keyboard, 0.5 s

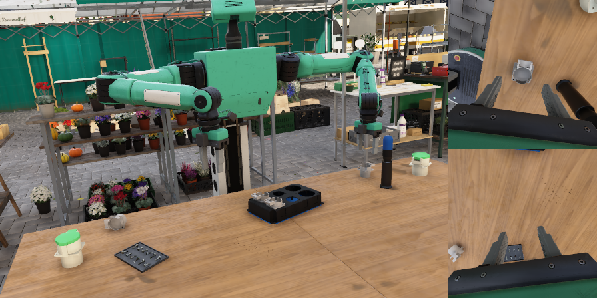R -63 359 1104, 0 100 0, 75 0 -66, 53. L 588 479 1566, 0 100 0, 47 0 -88, 71. Base. Camera 600, -2 27 96, 100 7 0

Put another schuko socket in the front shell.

L> a2 f12 s1
